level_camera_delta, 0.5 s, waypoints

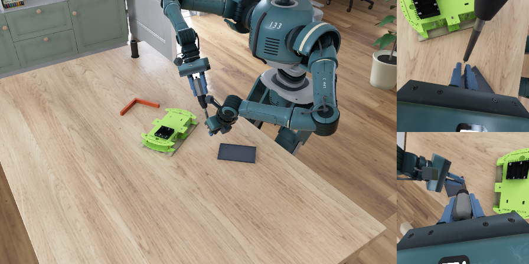R 7 778 1252, 25 87 -42, -90 37 22, 31. L 56 914 1178, -28 86 42, 84 0 55, 9. Base. Camera 1017, 0 61 79, 100 0 0

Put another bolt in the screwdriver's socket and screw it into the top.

R500499500500500500469 L500508494516500511501 B500500500
